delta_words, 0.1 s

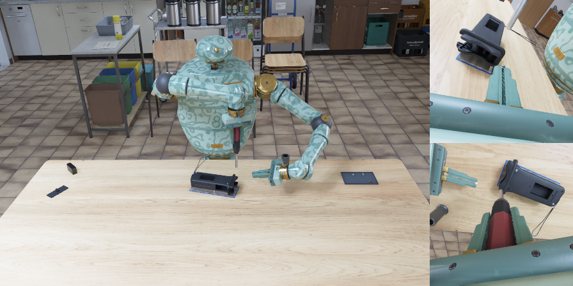R 58 825 1512, -1 100 3, -96 0 -29, 30. L 139 997 1504, -91 27 31, 24 -26 94, 2. Base. Camera 1078, -2 48 87, 100 4 0

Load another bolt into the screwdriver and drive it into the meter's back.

R right 20 down 11 near 7 tipaway 0 close 30 L left 33 down 5 near 4 tipnear 10 cw 2 tipleft 8 close 2 B500500500
